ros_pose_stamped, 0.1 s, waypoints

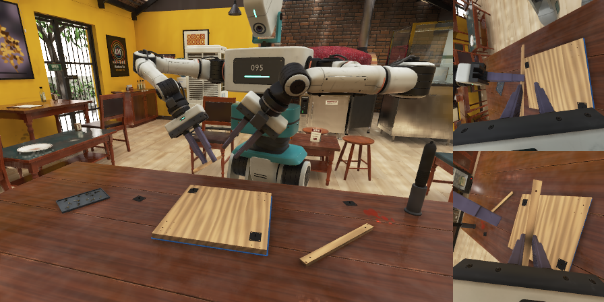R 439 -24 168, -1 58 -81, 38 -75 -54, 19. L 442 60 220, -4 -64 -77, -26 75 -61, 32. Base. Camera 1046 389 440, -82 -47 -31, -50 87 1
right_pose: {position: {x: 0.4387, y: -0.0238, z: 0.1680}, orientation: {x: -0.933, y: -0.188, z: -0.055, w: 0.300}}
right_gripper: {position: 0.0189}
left_pose: {position: {x: 0.4419, y: 0.0602, z: 0.2205}, orientation: {x: 0.116, y: -0.933, z: 0.334, w: 0.060}}
left_gripper: {position: 0.0322}
base: {forward: 0.0000, left: 0.0000, turn_left: 0.000}

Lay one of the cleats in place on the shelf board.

right_pose: {position: {x: 0.3873, y: -0.0238, z: 0.1344}, orientation: {x: -0.881, y: -0.428, z: -0.082, w: 0.184}}
right_gripper: {position: 0.0004}
left_pose: {position: {x: 0.4441, y: 0.1191, z: 0.1895}, orientation: {x: 0.338, y: -0.904, z: 0.216, w: 0.149}}
left_gripper: {position: 0.0337}
base: {forward: -0.0002, left: 0.0000, turn_left: 0.000}
